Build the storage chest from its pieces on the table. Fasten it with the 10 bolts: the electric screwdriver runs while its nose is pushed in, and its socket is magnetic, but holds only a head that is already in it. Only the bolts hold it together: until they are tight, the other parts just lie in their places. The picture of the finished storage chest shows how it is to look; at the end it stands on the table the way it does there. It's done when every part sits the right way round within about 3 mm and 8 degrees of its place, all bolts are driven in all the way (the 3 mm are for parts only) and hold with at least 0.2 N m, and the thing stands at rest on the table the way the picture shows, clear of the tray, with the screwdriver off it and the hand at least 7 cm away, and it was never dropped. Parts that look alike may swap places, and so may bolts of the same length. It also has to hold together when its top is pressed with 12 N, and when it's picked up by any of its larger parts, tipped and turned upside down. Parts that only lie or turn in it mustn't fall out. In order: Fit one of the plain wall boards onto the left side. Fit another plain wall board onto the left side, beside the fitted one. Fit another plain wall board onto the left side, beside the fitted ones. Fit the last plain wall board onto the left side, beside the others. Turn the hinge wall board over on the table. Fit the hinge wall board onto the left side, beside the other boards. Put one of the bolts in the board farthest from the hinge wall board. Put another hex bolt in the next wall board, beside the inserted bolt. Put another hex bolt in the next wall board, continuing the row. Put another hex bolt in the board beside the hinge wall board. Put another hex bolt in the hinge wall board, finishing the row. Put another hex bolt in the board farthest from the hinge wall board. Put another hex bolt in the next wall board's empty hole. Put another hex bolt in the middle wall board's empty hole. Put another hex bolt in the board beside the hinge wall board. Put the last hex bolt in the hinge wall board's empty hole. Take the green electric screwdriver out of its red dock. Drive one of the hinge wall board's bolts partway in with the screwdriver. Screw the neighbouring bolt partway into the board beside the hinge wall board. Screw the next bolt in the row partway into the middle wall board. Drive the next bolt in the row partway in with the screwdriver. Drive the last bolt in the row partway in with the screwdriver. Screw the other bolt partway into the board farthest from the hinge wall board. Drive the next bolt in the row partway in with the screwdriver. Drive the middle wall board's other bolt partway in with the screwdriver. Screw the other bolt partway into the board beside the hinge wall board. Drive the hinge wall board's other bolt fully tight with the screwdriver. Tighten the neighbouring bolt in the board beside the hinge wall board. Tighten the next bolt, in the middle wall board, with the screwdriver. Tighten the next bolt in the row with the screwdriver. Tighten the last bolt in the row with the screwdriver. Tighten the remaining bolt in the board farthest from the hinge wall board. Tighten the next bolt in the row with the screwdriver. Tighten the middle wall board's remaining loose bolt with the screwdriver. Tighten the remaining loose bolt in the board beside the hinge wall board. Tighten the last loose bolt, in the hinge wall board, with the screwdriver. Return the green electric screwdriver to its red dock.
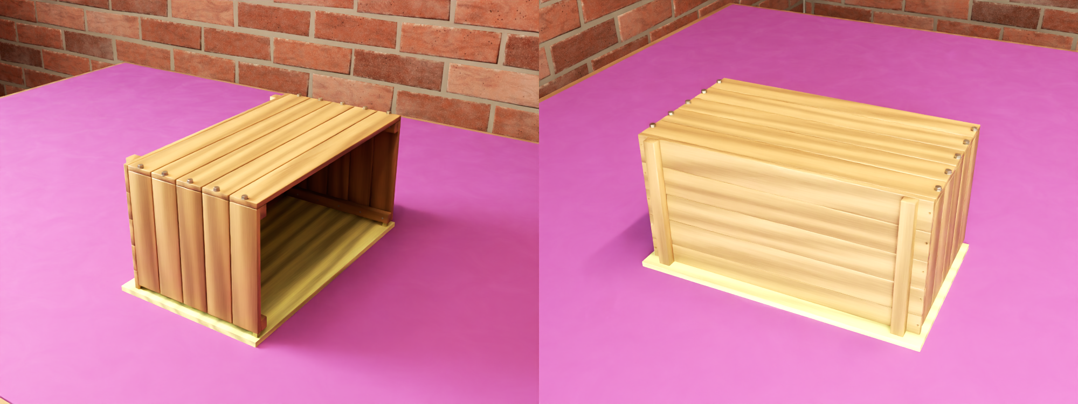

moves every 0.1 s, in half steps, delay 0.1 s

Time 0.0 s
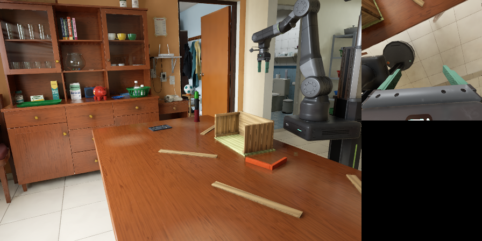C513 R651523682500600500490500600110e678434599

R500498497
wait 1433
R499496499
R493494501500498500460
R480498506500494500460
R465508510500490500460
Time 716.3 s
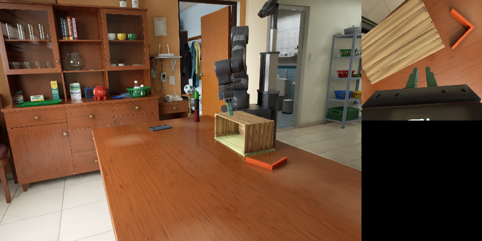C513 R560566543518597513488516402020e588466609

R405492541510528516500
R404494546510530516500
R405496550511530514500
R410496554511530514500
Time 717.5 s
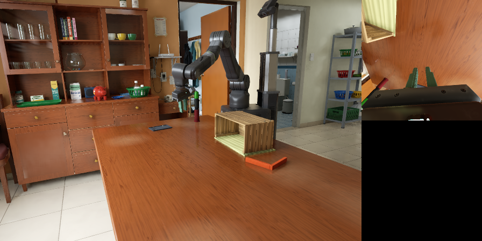C513 R503568581504594534424525440020e561471617

R438518579516528513500
R444520585517528511500
R445524589517528511500
R448526589517528511500
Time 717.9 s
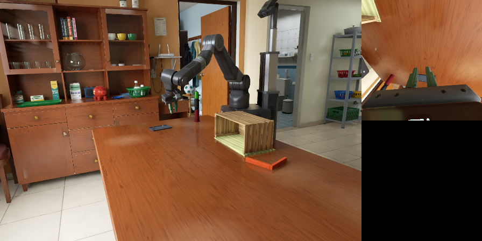C513 R489573599504589545411524462020e552476621

R452526591518526510500
R458528591518526510500
R465532589518526510500
R468532586521524510500
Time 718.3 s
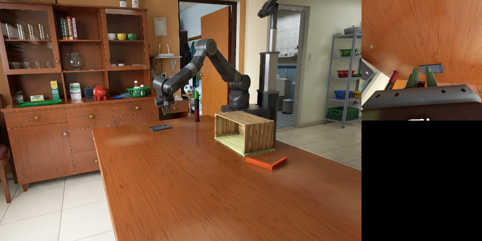C513 R478581621509582557403520487020e542482625

R468532589521524510500
R471532592520522508500
R473532595520522508500
R479536595520522508500
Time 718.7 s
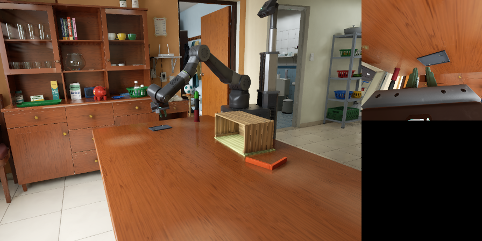C513 R472588639515574566401515505020e532490630

R485538595520522508500
R489538596521520507500
R492540596521520507500
R495542591521518507500
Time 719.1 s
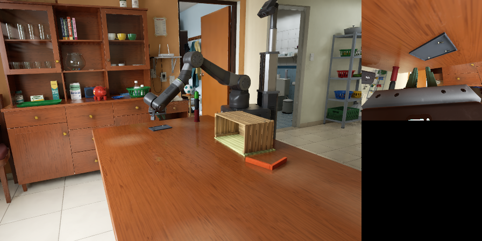C513 R469597660522564574403508523020e522499637

R499542583520516506500
R503540568516514504500
R503536551510510504500
R502528530506504503500
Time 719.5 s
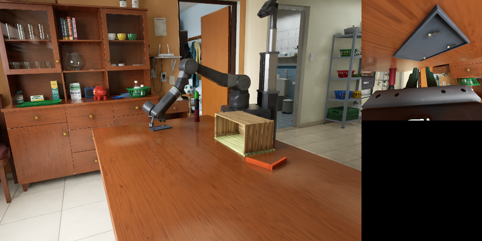C513 R469607676529555578406501534020e516509643

R499520513
R499510504501500501500
hold
hold
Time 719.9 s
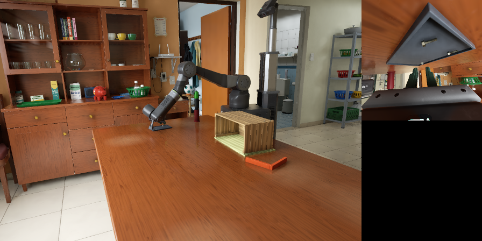C513 R469609677529555579406500534020e515512644

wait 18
R501500501500500500491
R501502501
R501504501
R500506503
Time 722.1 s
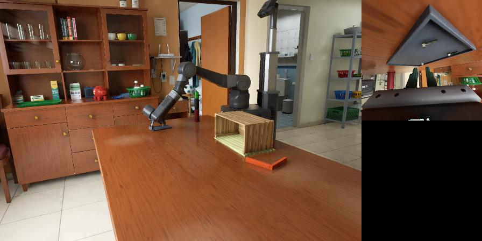C513 R469610677529555579406500534019e515512644

R500510503
R499512501
R500510500
R501506501
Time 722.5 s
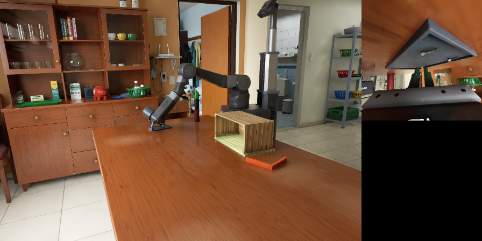C513 R468612677529555579406500534011e514515643

hold
R501502501500500500489
hold
hold
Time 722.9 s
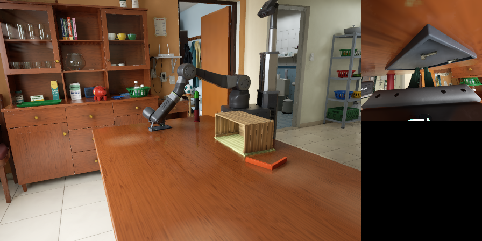C513 R468612677529554579406500534011e514515643

hold
hold
hold
hold
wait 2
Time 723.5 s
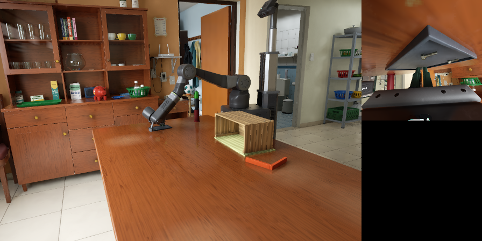C513 R468612677529554579406500534006e514515643

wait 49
R503498500
R503490500
R503476489496498499500
R503466475494496497500
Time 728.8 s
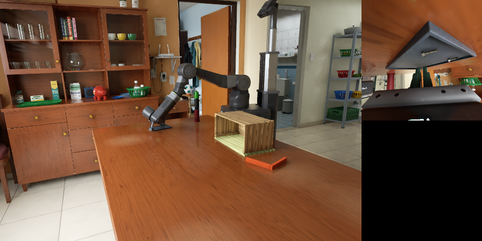C513 R468610676529555578406501534006e515513643

R501462450489490494500
R503464429484486490500
R508466412482482490500
R515470402479480490500
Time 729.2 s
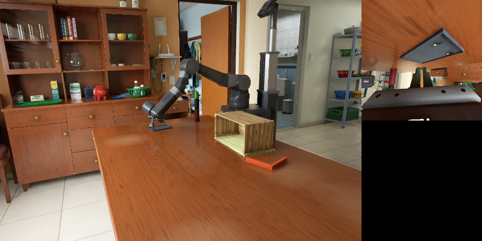C513 R469603661524562575403510523006e520505636

R521470400479480487500
R524470402479478487500
R525472404479478487500
R528472407479478487500
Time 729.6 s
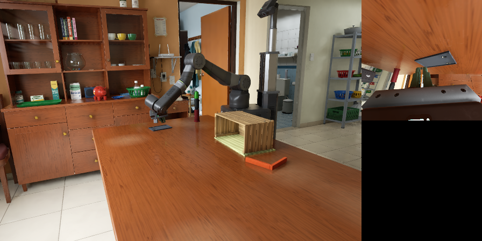C513 R475596636518572567403522502006e529498627

R532474408479478487500
R536472407480476489500
R542472407482476487500
R549472408480476486500
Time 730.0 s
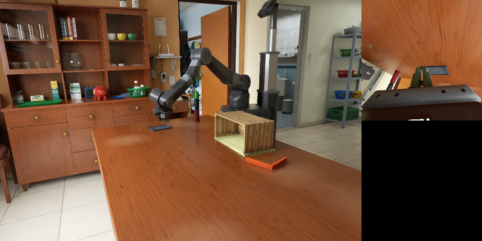C513 R482591617514579560406529483006e539491620

R552474414480474486500
R552474416482474487500
R555476416482474487500
R558476416480474486500
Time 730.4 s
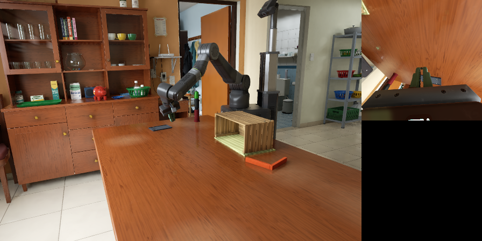C513 R495585595511586549417535457006e549485615

R561476419482474484500
R563476422483472486500
R568476423483472486500
R570474423483472486500
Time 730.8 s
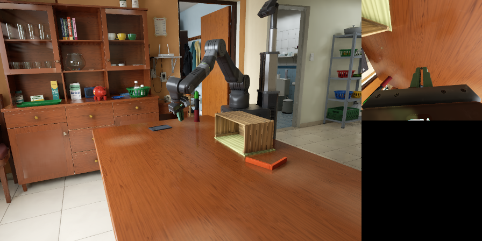C513 R507580579511590541430536438006e559481610

R573472429483472486500
R576472435483472486500
R579474438483472486500
R579478438484472484500
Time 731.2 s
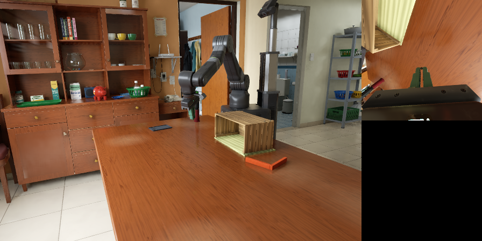C513 R524575564512594532450534420006e569476608

R582476438484470484500
R586474442483470486500
R592472447483472486500
R596472452486472486500
